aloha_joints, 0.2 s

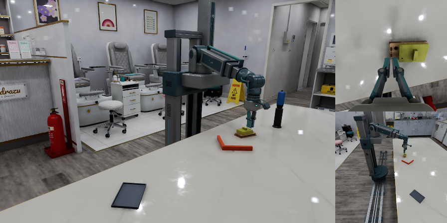R joints 21 76 32 33 0 -76 -2, 527 -180 48, 0 0 -100, -32 -95 0, 6. Torso joints 671. Base. Camera 1037 -1267 425, -70 66 -27, 69 73 0
[0.361, 1.331, 0.032, 0.033, -0.002, -1.331, -0.030, 0.06, 0.671, 0.000, 0.000, 0.000]

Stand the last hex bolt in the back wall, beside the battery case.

[0.362, 1.322, 0.034, 0.034, -0.002, -1.321, -0.033, 0.00, 0.671, 0.000, 0.000, 0.000]
